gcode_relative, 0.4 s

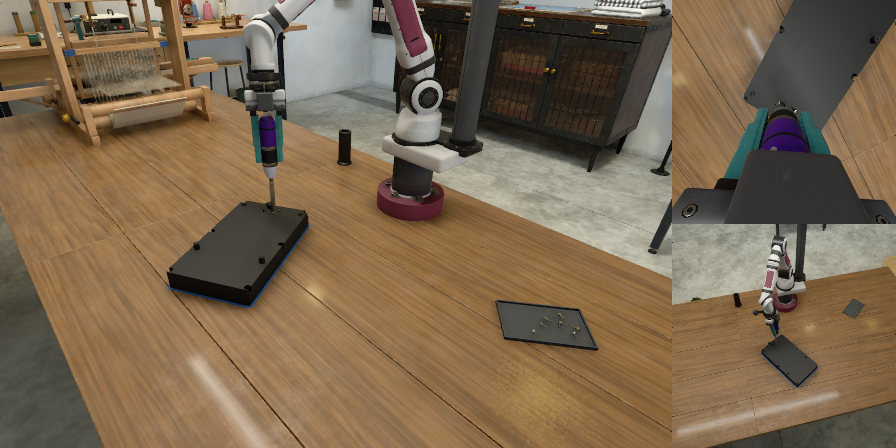R 335 -132 182, 11 17 -98, 83 -56 0, 34. Camera 803 615 538, -57 -64 -52, -75 66 1

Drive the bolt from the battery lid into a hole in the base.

G91 G1 X2.1 Y-0.9 Z1.4 A0.0 B0.0 C-16.4 S24.4
